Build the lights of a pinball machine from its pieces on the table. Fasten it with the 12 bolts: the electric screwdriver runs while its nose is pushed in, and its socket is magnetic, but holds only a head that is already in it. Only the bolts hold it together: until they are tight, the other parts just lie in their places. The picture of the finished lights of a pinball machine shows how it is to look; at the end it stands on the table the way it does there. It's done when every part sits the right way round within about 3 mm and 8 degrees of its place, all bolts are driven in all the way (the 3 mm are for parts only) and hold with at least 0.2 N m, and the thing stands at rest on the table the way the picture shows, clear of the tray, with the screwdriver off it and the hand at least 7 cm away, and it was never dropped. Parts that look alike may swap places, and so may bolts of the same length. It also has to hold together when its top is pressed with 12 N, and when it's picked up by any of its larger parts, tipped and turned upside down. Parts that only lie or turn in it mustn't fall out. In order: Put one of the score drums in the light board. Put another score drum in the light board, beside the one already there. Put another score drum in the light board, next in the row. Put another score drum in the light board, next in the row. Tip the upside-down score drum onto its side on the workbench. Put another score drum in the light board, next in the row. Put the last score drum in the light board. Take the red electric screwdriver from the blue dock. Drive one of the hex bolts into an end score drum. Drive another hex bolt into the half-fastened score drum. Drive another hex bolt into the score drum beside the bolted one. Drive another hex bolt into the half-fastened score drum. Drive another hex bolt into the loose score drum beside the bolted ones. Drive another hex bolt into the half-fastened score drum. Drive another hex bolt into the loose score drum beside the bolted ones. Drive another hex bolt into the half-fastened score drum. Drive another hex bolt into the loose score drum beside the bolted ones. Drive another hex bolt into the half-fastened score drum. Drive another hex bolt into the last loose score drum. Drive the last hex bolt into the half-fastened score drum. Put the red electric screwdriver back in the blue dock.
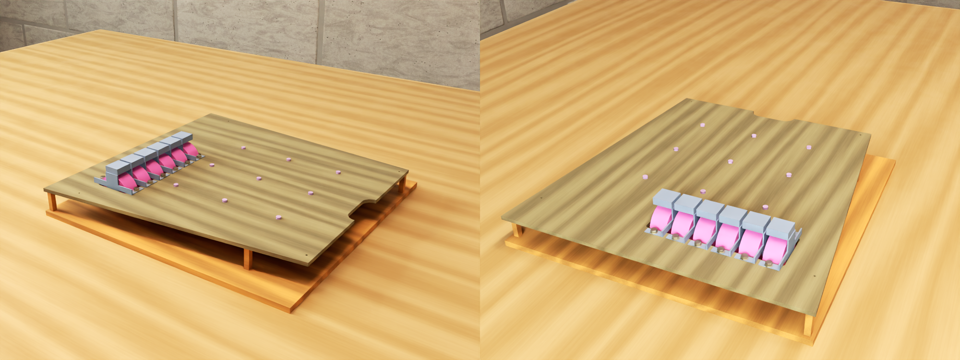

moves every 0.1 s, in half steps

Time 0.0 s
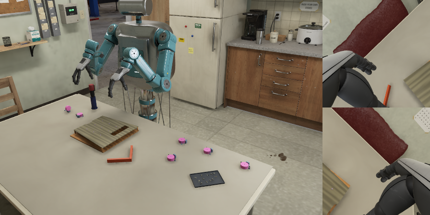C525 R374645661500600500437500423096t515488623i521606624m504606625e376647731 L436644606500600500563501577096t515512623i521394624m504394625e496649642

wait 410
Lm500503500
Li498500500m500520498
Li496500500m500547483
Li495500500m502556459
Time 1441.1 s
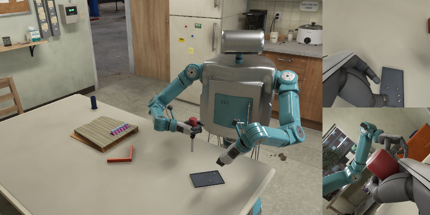C525 R552669546596501530529506405000t534565602i520539566m505539565e490677627 L566682497495568573570450551014t515474624i515432625m507456574e642662512

B508547529
B506538523
B505526516
B503513509
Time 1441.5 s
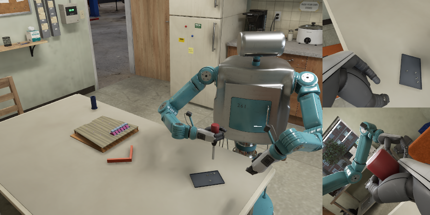C525 R572669533593502537536506407000t534565602i520539566m505539565e505677608 L590682485489568573566450556014t515474624i515432625m507456574e664662506

hold
hold
hold
hold
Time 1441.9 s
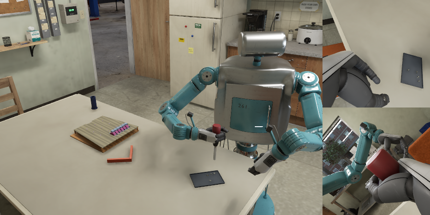C525 R572669532593501537537505407000t534565602i520539566m505539565e505676608 L591682485489568573565450557014t515474624i515432625m507456574e665662505

hold
hold
Ri502508491m500507491
hold
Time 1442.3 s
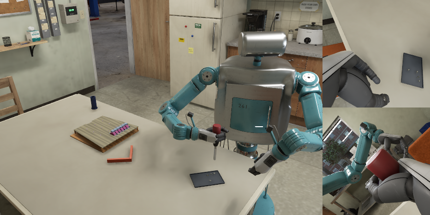C525 R573669532593501537537505407000t534565602i520539566m505539565e505676608 L591682485489568573565450557014t515474624i515432625m507456574e665662505

hold
hold
Rt500501500i501509491
hold
Rm500508492
hold
hold
hold
Ri501509492
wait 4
Rm500508493
hold
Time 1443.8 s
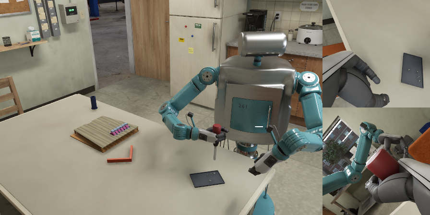C525 R573669532593501537537505407000t535565603i520539566m505539565e505676608 L591682484489568573565450557014t515474624i515432625m507456574e665662505

hold
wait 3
Ri500509491
hold
hold
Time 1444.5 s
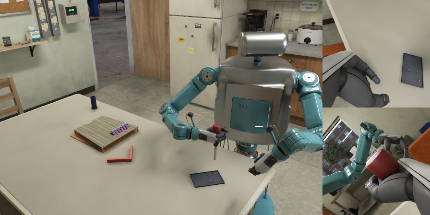C525 R573669532593501537537505407000t535565603i520539566m505539565e505676608 L591682484489568573565450557014t515474624i515432625m507456574e665662505

hold
Rt499501499
Ri502509491
Rt499501498
Rm501508492
Rt500501499
hold
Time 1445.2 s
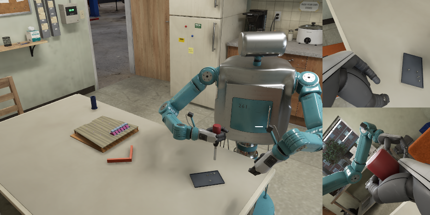C525 R573669532593501537537505407000t535565602i520539566m506539565e505676608 L591682484489568573565450557014t515474624i515432625m507456574e665662505

hold
Rt500501500
Rm500508492
hold
hold
Rm499508492
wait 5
Rm500507491
hold
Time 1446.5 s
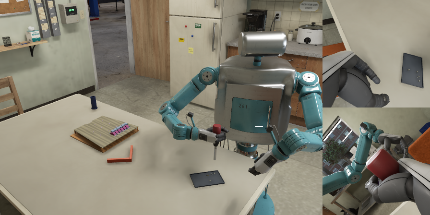C525 R573669532593501537537505407000t535565602i520539566m505539565e505676608 L591682484489568573565450557014t515474624i515432625m507456574e665662505

hold
hold
hold
hold
hold
Ri501509492m501508492
hold
hold
hold
hold
Rm500508492
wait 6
Rm499508493
hold
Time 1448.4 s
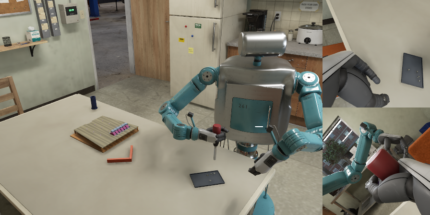C525 R573669532593501537537505407000t535565602i520539566m506539565e505676608 L591682484489568573565450557014t515474624i515432625m507456574e665662505

hold
Rm500508492
hold
hold
Rt499501499
hold
hold
hold
Rt499502499
Rm501508492
hold
Rt500501500
hold
hold
Rt500501499
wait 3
Rm500507491
hold
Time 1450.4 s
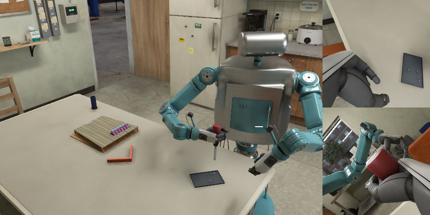C525 R573669532593501537537505407000t535565602i520539566m506539565e505676608 L591682484489568573565450557014t515474624i515432625m507456574e665662505

hold
hold
Rm499508492
hold
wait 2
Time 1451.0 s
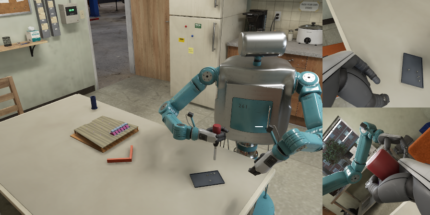C525 R573669532593501537537505407000t535565602i520539566m505539565e505676608 L591682484489568573565450557014t515474624i515432625m507456574e665662505

Ri501508491m500508492e492490499
Re477474496
Re466462494
Re466458492
